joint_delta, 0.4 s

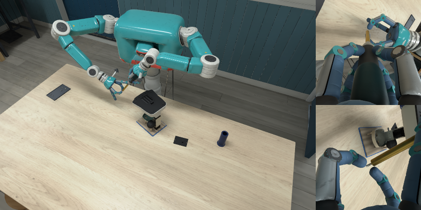R joints 97 56 -122 119 -141 -12 -65, 371 -67 161, 0 82 -57, 98 11 17, 11, tips 0 -13 111, 86 0 117, 0 12 111, -89 0 115. L joints 83 49 -65 122 -89 58 60, 366 10 279, 6 -58 -81, 85 -40 35, 22, tips 0 17 123, 17 0 122, 0 -19 123, -19 0 123. Torso joints 445. Base. Camera 1210 449 1079, -64 -22 -74, -31 95 -1

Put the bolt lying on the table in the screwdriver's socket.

R504502497501499498501501t500500500i506500495m500500500r492500494 L501506504504506502499485t499476485i471501480m494533478r533501477 B500500500
